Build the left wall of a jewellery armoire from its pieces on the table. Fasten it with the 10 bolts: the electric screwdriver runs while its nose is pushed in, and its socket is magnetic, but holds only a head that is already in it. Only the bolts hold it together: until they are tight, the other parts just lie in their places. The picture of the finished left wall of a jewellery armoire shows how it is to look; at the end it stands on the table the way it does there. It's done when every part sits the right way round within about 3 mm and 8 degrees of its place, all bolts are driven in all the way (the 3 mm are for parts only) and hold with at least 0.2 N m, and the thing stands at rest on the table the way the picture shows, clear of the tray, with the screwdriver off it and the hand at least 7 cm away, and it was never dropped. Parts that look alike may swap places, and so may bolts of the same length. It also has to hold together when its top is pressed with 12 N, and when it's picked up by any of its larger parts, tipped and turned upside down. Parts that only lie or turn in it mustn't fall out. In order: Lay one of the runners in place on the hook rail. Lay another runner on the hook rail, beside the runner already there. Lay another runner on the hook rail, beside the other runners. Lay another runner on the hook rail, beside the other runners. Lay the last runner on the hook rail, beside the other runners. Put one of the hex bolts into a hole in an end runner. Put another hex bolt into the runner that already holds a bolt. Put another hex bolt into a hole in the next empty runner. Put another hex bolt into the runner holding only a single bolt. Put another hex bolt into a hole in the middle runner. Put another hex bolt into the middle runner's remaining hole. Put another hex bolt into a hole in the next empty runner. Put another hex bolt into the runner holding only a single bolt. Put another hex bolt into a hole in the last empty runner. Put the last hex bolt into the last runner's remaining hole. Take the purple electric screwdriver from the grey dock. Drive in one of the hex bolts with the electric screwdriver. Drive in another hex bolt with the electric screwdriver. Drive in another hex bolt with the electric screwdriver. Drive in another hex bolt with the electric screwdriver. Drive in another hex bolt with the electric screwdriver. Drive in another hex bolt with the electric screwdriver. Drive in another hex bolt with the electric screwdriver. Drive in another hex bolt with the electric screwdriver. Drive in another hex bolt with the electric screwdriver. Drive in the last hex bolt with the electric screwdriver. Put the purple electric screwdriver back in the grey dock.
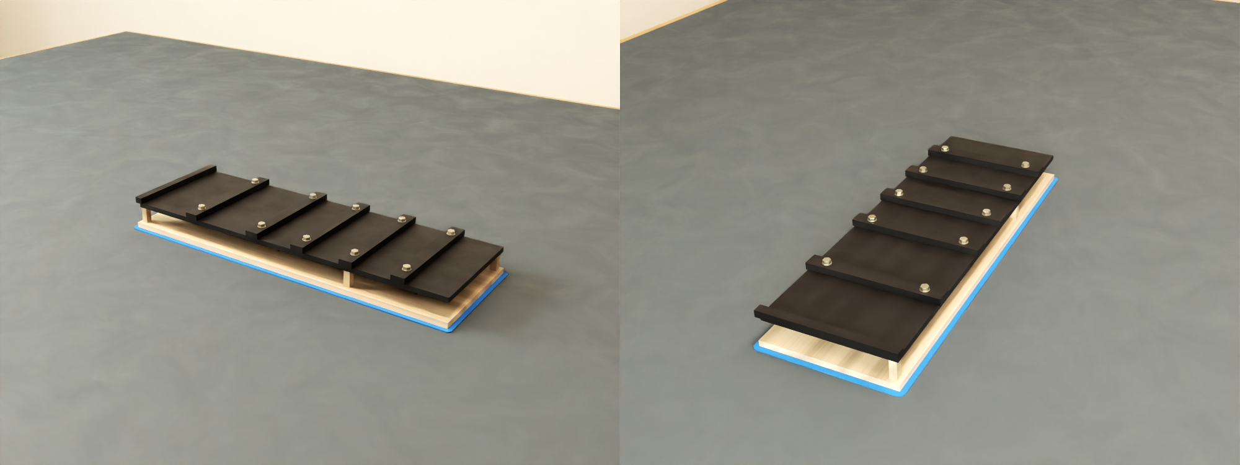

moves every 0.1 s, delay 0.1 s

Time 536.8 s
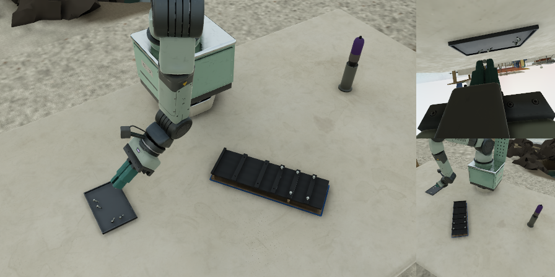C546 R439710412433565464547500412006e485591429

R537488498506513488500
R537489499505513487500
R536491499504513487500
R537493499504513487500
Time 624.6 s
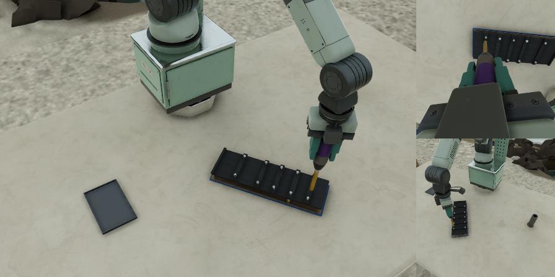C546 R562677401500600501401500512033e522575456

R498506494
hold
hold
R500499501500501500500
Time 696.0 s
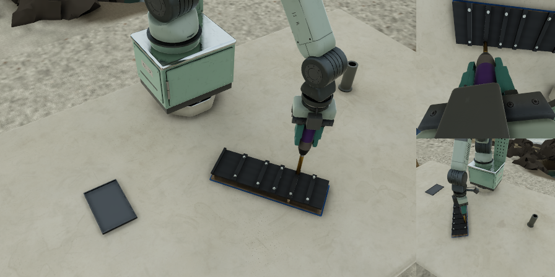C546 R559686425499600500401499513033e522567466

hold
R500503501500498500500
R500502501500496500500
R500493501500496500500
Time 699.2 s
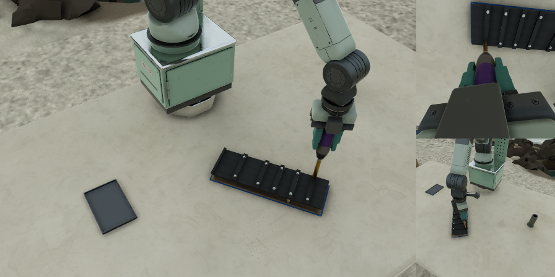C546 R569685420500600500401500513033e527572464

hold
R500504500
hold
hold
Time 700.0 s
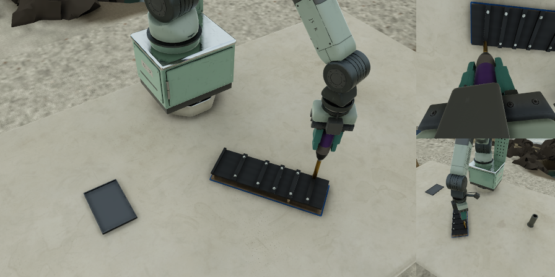C546 R569685420499600501401499513033e527573464

hold
R500505500
hold
hold
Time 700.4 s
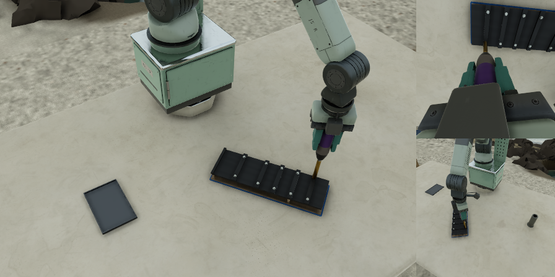C546 R569685420499600501401499513033e527573464

hold
hold
hold
hold
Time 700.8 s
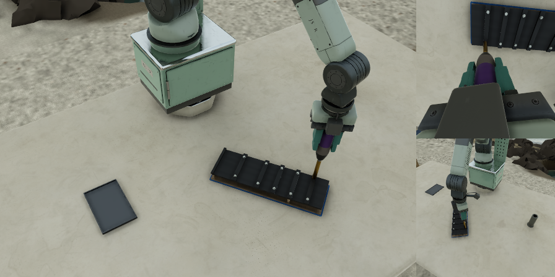C546 R569686420499600501401499513033e527573464

hold
hold
hold
hold
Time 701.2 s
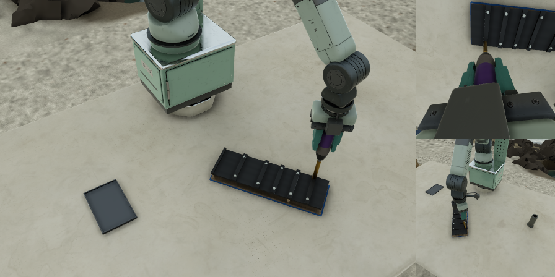C546 R569686420499600501401499513033e527573464

hold
hold
hold
hold
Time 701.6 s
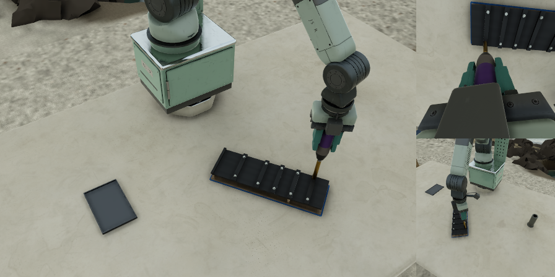C546 R569686420499600501401499513033e527573464

hold
hold
hold
hold
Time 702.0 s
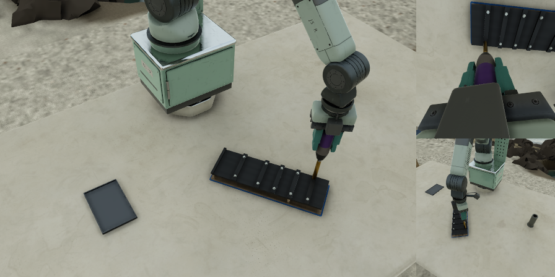C546 R569686420499600501401499513033e527573464

hold
hold
hold
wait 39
R500503500500498500500
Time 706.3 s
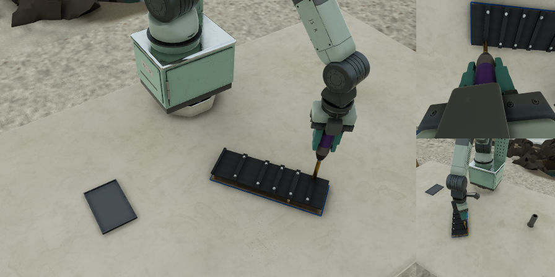C546 R569686420499600501401499513033e527573464

R500501500500496500500
R501492501500496500500
R501483500500497500500
R501484500
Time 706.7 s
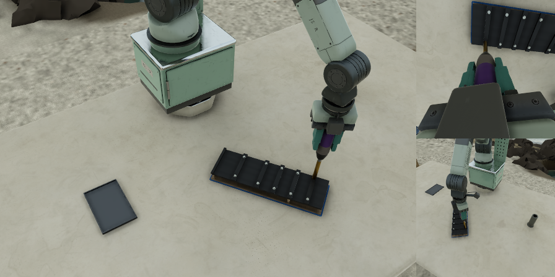C546 R569684420499600500400499509033e527572464

hold
hold
hold
hold
hold
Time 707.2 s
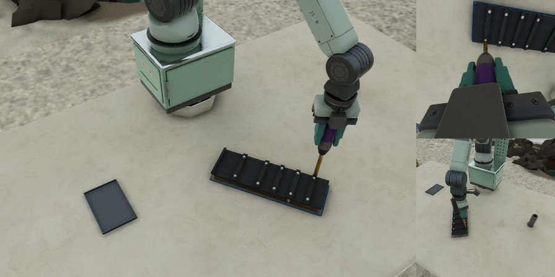C546 R570681420499600501400499508033e526571465

R501495501
R502485504
R505474511500499500500
R510469522
R516469533500499500500
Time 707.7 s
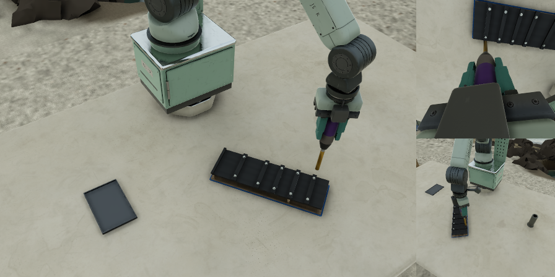C546 R571675422499600501400499507033e524567468

R520473538
R521478541500499500500
R521482546
R520485549
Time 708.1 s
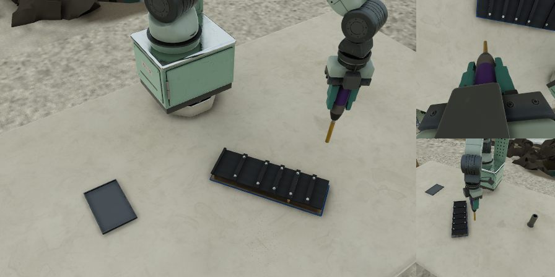C546 R578664438499600500400499506033e524561479

R521487552500499500500
R520488551
R520491551
R520492550500499500500
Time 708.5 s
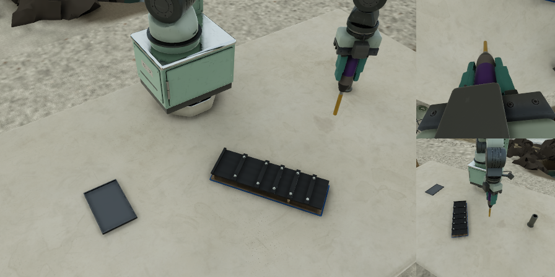C546 R587658459499600500400499505033e525557490

R521491550
R522492552
R522497551501499500500
R522501549
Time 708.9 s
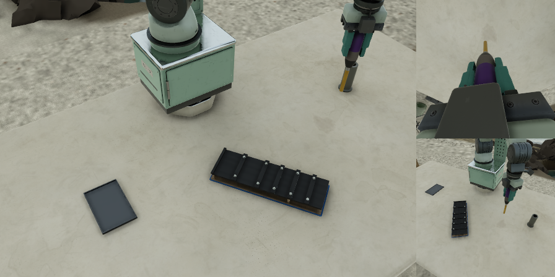C546 R597655483499600500400499504033e528557501

R524501550500499499500
R523501550
R523502549500499500500
R523505547
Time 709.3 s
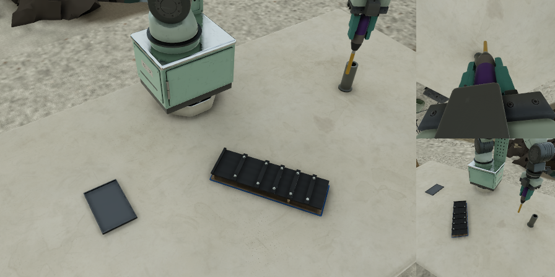C546 R605656501500600500400500503033e533560508

R522508546500499500500
R521512544
R517517536
R512521525501499499500
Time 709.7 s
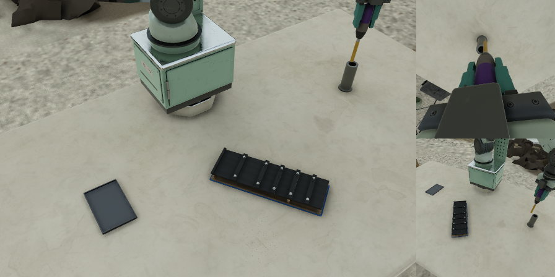C546 R615659521499600499400499502033e540568517

R505524512
R501526503500500500500
R500529499
R500529498
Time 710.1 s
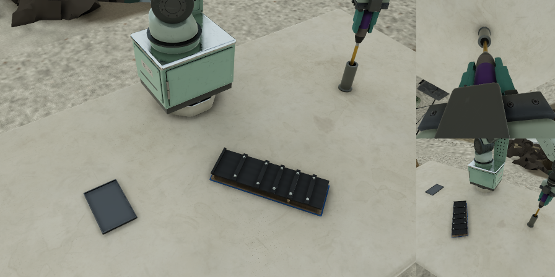C546 R618669528499600500400499501033e545574520

R499529499
R500525499
R500522499
R500518499
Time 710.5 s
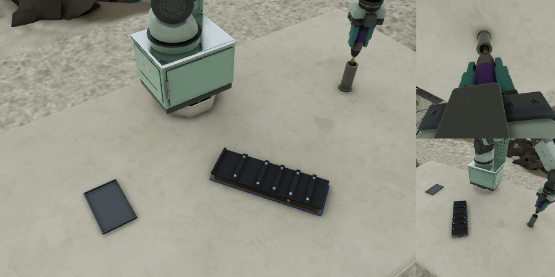C546 R618682527499600500400499501033e549579520

R500514500
R500511501
R500509501
R501506500
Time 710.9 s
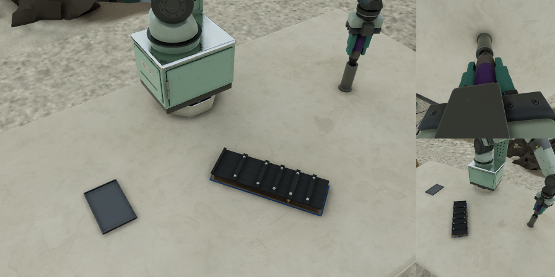C546 R618689527499600500400499501033e551583521

R501504499
R500503499
R500502500
hold
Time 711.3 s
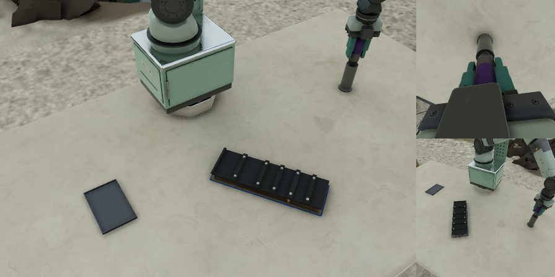C546 R618691527499600500400499501033e552585521

hold
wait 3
R499501500500500500525
hold
hold
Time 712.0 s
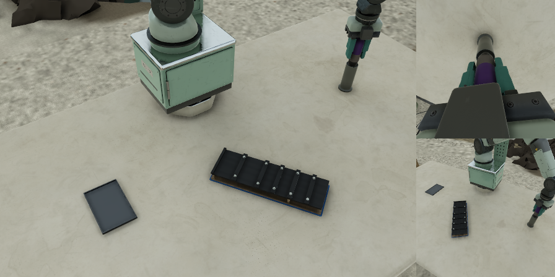C546 R618691527500600500400500501039e552585521

hold
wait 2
R500499500
R500495500
R501488500
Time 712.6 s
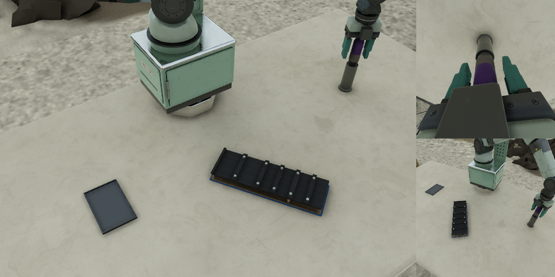C546 R618691527500600500400500501058e552585521

R501478500
R501469501
R501463501
R501463500
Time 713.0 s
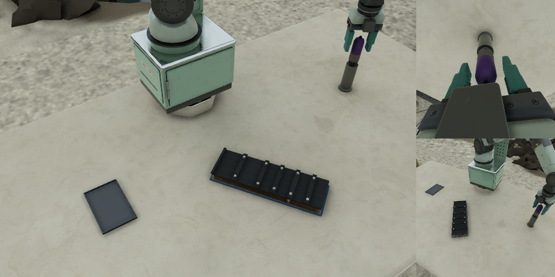C546 R618683527500600500400500501058e550580521

R500466499
R500470500
R500478500
R500486500
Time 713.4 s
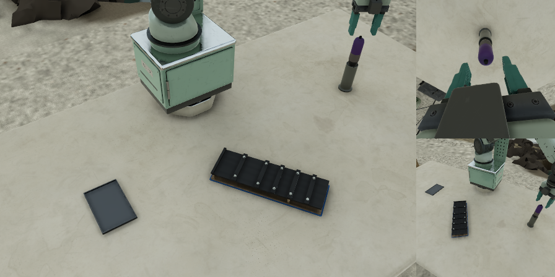C546 R618668527500600500400500501058e545574520

R500494500
R500498500
hold
hold
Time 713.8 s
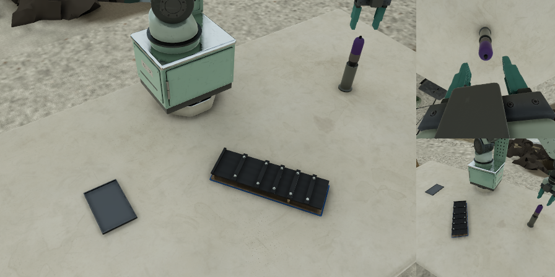C546 R618665527500600500400500501058e544572520

hold
hold
hold
hold
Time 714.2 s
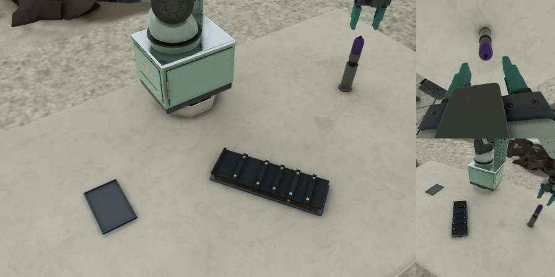C546 R618665527500600500400500501058e544572520

hold
hold
hold
hold
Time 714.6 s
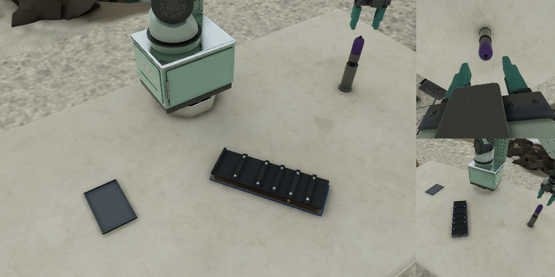C546 R618665527500600500400500501058e544573520

done
